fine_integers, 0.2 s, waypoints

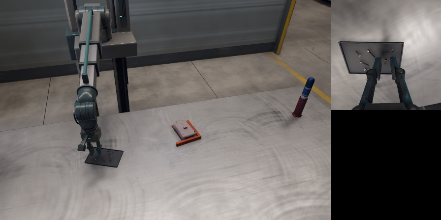R 736 -81 38, 0 1 -100, -37 -93 -1, 20. Base. Camera 1572 5 888, -76 21 -62, 26 97 1
73646,-8080,3769,-30805,5847,-12,1987,0,0,0

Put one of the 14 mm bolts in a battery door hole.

73644,-8081,3769,-30754,6107,-13,1267,0,21,0
